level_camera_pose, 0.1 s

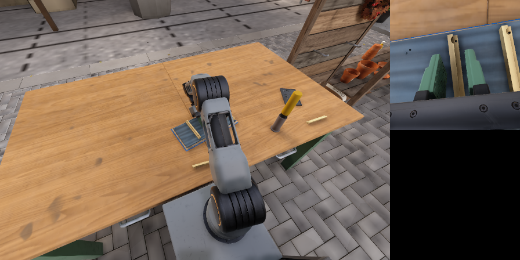R 57 625 525, 40 64 -65, -84 -2 -54, 28. Base. Camera 665, 0 79 61, 100 0 0
R514656381540564435416498446028 B500500500

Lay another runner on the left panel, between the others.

R514655381
